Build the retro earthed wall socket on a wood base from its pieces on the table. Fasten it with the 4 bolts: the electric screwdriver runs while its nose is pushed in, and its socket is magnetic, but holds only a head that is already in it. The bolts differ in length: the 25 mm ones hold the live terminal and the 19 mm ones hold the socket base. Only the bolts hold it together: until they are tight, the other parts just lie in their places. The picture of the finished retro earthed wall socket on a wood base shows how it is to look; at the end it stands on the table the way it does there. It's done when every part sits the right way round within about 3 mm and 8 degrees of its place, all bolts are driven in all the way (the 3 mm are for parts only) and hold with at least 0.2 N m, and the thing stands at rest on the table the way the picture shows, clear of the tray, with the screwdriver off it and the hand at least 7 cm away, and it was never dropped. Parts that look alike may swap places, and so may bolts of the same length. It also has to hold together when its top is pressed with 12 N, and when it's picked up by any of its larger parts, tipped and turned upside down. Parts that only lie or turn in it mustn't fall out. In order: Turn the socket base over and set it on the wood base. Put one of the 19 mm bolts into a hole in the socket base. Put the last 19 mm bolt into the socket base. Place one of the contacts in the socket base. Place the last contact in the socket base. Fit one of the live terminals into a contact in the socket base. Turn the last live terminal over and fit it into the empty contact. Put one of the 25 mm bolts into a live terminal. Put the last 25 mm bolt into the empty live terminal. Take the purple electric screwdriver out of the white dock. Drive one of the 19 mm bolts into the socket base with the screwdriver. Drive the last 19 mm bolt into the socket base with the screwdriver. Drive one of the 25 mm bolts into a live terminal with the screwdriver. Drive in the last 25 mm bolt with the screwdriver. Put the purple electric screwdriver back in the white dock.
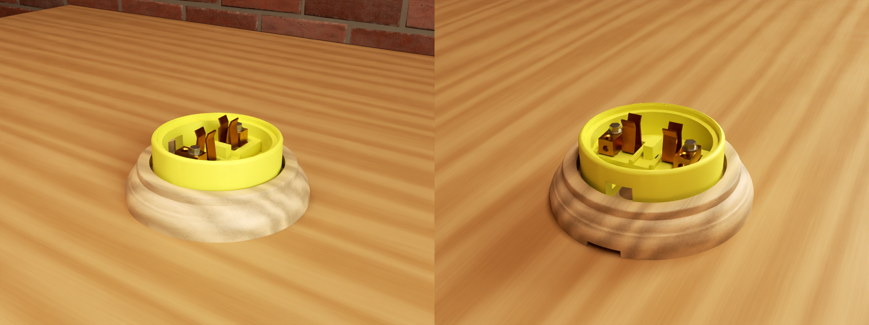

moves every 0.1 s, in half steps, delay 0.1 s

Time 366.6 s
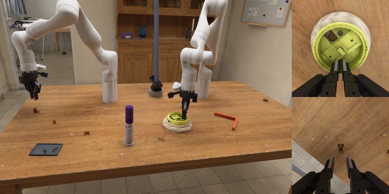C523 R346619519500600500585500447028e413504496 L554628495500600501524499597007e585491538

L500506500
hold
hold
hold
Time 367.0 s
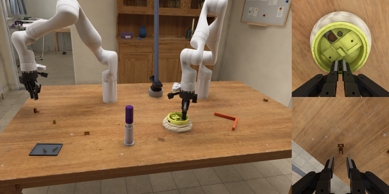C523 R346619519500600500585500447028e413504496 L554629495500600501524499597007e585491538

L500500500
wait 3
L500502500
hold
L500502502
L500502502
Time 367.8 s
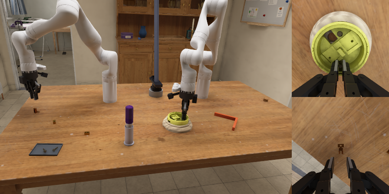C523 R346619519500600500585500447028e413504496 L554629495500600501524499597007e585491537

L500502500
L500502500
hold
hold
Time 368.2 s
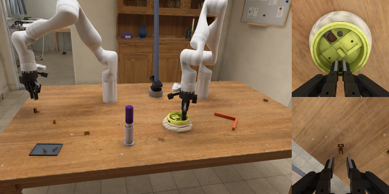C523 R346619519500600500585500447028e413504496 L554630495500600500524499597007e585492537

L500502498
hold
L500502498
L500502500
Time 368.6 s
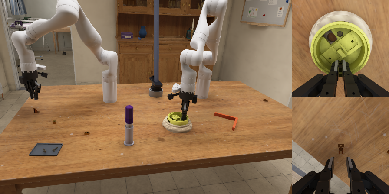C523 R346619519500600500585500447028e413504496 L554630495500600501524499597007e585492537

hold
hold
hold
hold
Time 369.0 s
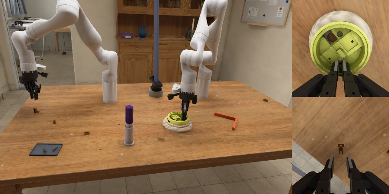C523 R346619519500600500585500447028e413504496 L554630495500600500524499597007e585492537

hold
hold
L500500500500500500514
L500500500500500500506
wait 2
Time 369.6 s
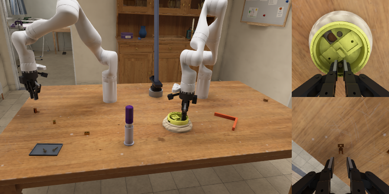C523 R346619519500600500585500447028e413504496 L554630495500600500524499597012e585492537

L500492500
L500476500
L498456500
L500442500
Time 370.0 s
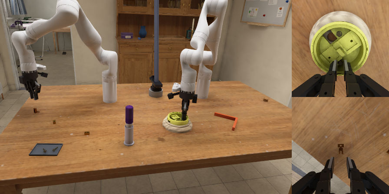C523 R346619519500600500585500447028e413504496 L554627495500600500524500597013e586490539

L500442500
L502452498
L500470500
hold
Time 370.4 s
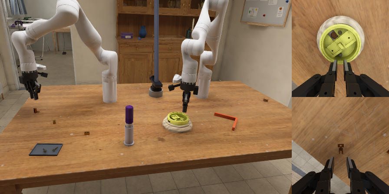C523 R346619519500600500585500447028e413504496 L554616495500600500524500597013e589486544

hold
hold
L500500500
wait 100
R498510498
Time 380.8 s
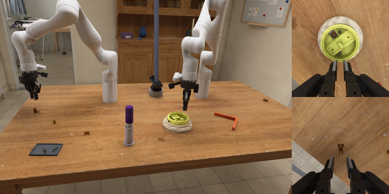C523 R346619519500600500585500447028e413504496 L554615495500600501524499597013e589486544

R497524495500500500503
R495544495500498500503
R493558493500496500503
R498560491500498500503
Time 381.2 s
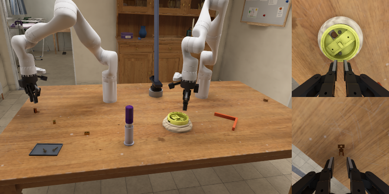C523 R345627518500600500586500449031e409508494 L554615495500600500524500597013e589486544

R499550496500500500496
R500532500
R502520500
R500514500
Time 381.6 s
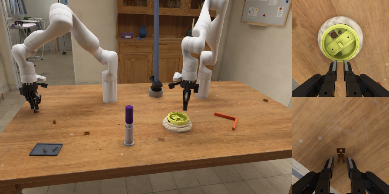C523 R345635517501600500586499449027e406513492 L554615495500600500524500597013e589486544

R500512500
R500508498
R500502500
hold
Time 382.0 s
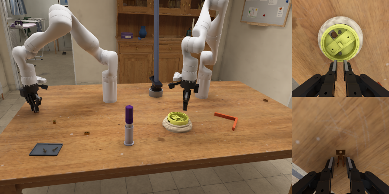C523 R345637517500600500586500449026e405514491 L554615495500600500524499597013e589486544

hold
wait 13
R500500500500498500474
hold
hold
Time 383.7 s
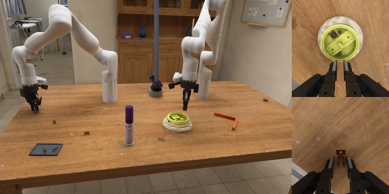C523 R345637517500600500586500449024e405514492 L554615495500600501524499597013e589486544

hold
hold
hold
R500498500
R502488500
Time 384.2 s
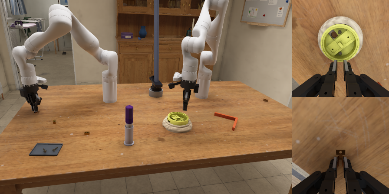C523 R345637517500600500586500449012e405514492 L554615495500600500524499597013e589486544

R502476500
R500462500
R500454500
R498456498
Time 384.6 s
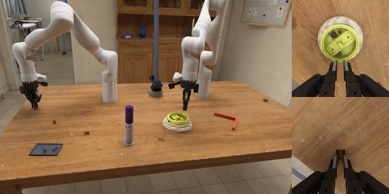C523 R345630518500600500586500449012e408509494 L554615495500600501524499597013e589486544

R500472498
R500486500
hold
hold
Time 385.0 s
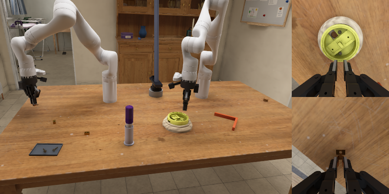C523 R345626517500600500586500449012e410507495 L554615495500600501524499597013e589486544

hold
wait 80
R505498497500498500500 L506500501500498500500
R520496492500490500500 L519500506498494500500
R540492484500480498500 L540500512498488498505
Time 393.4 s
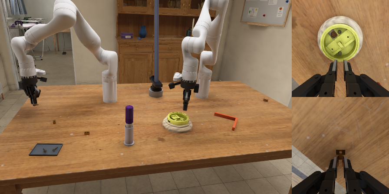C523 R347625517501600500588499452012e411506495 L555615496500600500522500598013e589485545

R564488476501468496500 L563500523498480498500
R580482469501456496500e572466508 L582498529498472498503
R593482465501450496500 L595500533499468496500
R597482462503448496500 L600500532499468496500
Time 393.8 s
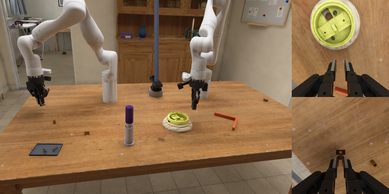C523 R362622511503600500598497479012e425499497 L571615501503600499504501600016e595480551

R602482459503446495500 L601500534499466496500
R600482457503442495500 L602498533499466496500
R597480454501438494500 L602498531499464496500
R596482450501436494500 L604498529497460495504
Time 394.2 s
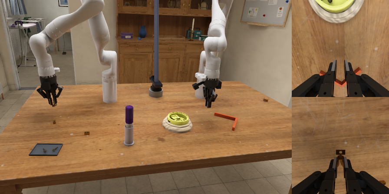C523 R383618502506600504597494521012e442491503 L592615508506600500478502598016e601476558

R592484447501434494500 L602498529497458493500
R592488449501432494500 L603498527497456493505
R591488451499430496500 L601496524497454493500
R596488456499430496500 L603496527499454494500e510496512
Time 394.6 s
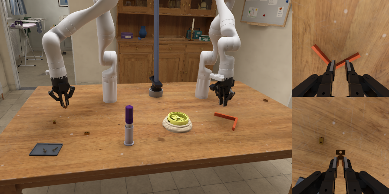C523 R403615491506600507575491566012e454486511 L614615513510600500449505586022e606474563

R600486461499430496500 L603496527497454493500
R603486465499430496500 L602498531497452493503
R604488470499430496500 L599498534497452493500
R605492476501428496500 L598498538497452493500
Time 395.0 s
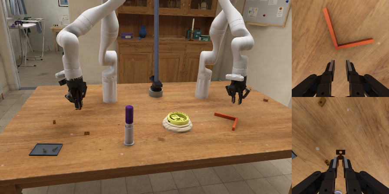C523 R425613484505599509532490594012e463482519 L635614520513599502423509563025e609473565

R607492485499428496500 L598498542498452491500
R607494493499430496500 L595498547500450492504
R608494501497430495500 L589496553499450494500
R607494505499430496500e527490540 L586494558497452493500
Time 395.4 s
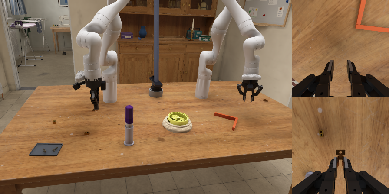C523 R447611482502599510480490598012e468479528 L655614529516598506406514531029e613474565

R606494509499430496500 L585498564497452493500
R606496509497432495500 L582500569497452493503
R606496509497434495500 L575500574497450493500
R607496507496436497500 L568498577498450491500
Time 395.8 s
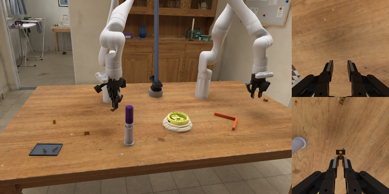C523 R473610484499600509431493572012e473477535 L674613545518598511402519491032e619474566

R607496507496438497500 L563498582500452492500
R607498507497440495500 L562498586499452494503
R609502507497442495500 L562498586497454493500
R609502507497446495500 L565498584497456493500
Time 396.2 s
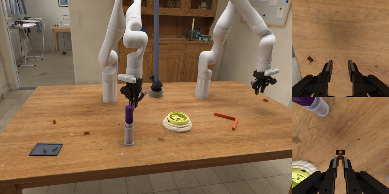C523 R495610486498600506407496536012e478478538 L687613563518597516412523458035e624475567

R609502507496448497500 L567498581499458494500
R609502505497450495500 L572496578499458494503
R608508509496452497500 L575496572497462495500e551518492
R606510513497454495500 L576496570497464495500
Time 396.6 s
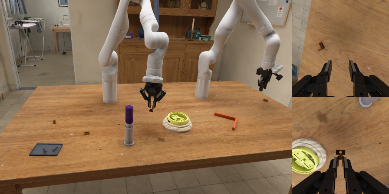C523 R515611487498600504400498504012e486481537 L701612577516597519427525436038e634477566

R604508519497456495500e544520505 L576498568499464496500
R602504518497458495500 L573506564499468496500
R600502518496458497500 L559522553499474496500
R591510514496462497500 L540536536498482498505
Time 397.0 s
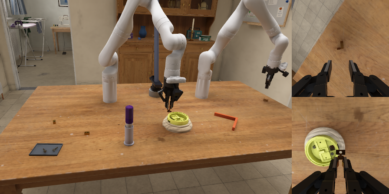C523 R537612491500600501404500472012e495486538 L715614590514597521444525421038e647483565

R571530512496472497500 L519540516500492498500
R545546509498482498500 L505532505
R520546502 L500516498
R504534499500498498500 L500502500500500500505
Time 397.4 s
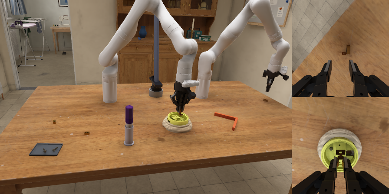C523 R548620493500600500409500458012e502491536 L718620592514597522447526419038e653486563

R498520498 L498500498500500500505
R500510500
L500500500500500500497
L500500500
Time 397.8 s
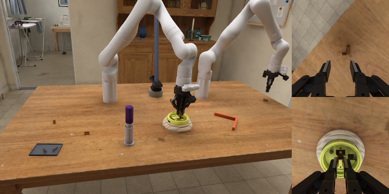C523 R548623493501600500409501458012e503493535 L718620592514597522447526419040e653486563

R500500498
R500500498
hold
hold
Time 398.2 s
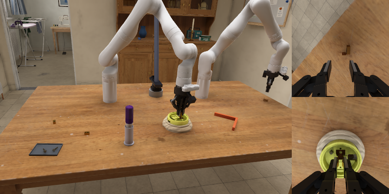C523 R548623493501600500409501458012e503493535 L718620592514597522447526419040e653486563

hold
hold
hold
hold
R500500500
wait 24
R500502500
R500508500
R498512502
R498514502
R500510500
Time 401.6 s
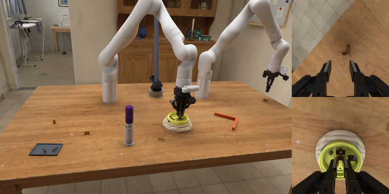C523 R548624493501600500409501458012e504493534 L718620592514597522447526419040e653486563

R500512500
R500510500
R498510500
R500506500
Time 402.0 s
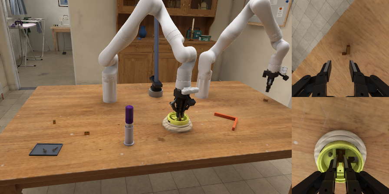C523 R548627493501600500409501458012e505494533 L718620592514597522447526419040e653486563

R500504500
hold
hold
R500502500
hold
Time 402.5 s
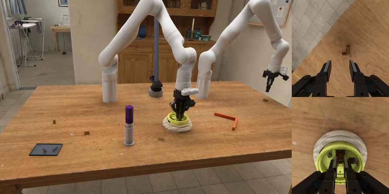C523 R548627493501600500409501458012e505495533 L718620592514597522447526419040e653486563

R502504500
hold
R502502500
hold
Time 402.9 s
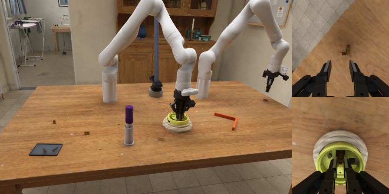C523 R548628493501600500409501458012e505495533 L718620592514597522447526419040e653486563

R500502500
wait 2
R500500500
hold
R500500500500498500514
R500500500500498500509
R500500500500500500500
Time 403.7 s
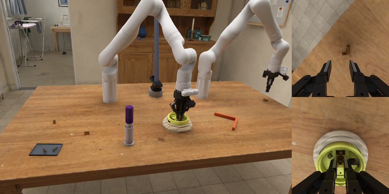C523 R548628493501600500410501457025e505495533 L718620592514597522447526419040e653486563

hold
hold
R500492498
R500480498
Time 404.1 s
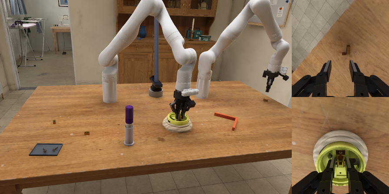C523 R548628493501600500409501458022e505495533 L718620592514597522447526419040e653486563

R500462498
R498450500
R500452500
R500462498
